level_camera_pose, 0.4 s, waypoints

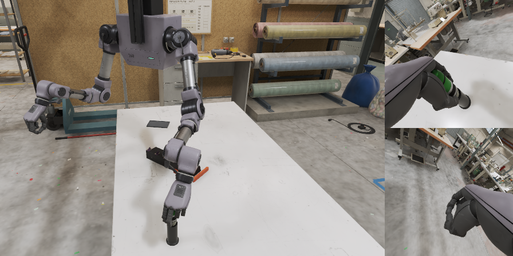R -733 623 1154, 0 100 0, -44 0 -90, 0, tips 16 41 108, 21 50 109, 5 44 70, -11 40 62, -27 38 56. L -64 708 703, -11 99 2, 30 1 95, 34, tips 15 -17 124, 22 -65 125, 5 -67 125, -12 -43 56, -28 -40 51. Base. Camera 831, 1 45 89, 100 -2 0
R317656538500600500456500410000t500500500i500500500m500500500r500500500l500500500 L484677426489599502530501595034t500500500i500500500m500500500r500500500l500500500 B500500500

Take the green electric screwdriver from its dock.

Rt501501499i500499499l500500499 L484677426489599502530501595061t500511500i502480500m500483500r500502509l500502507
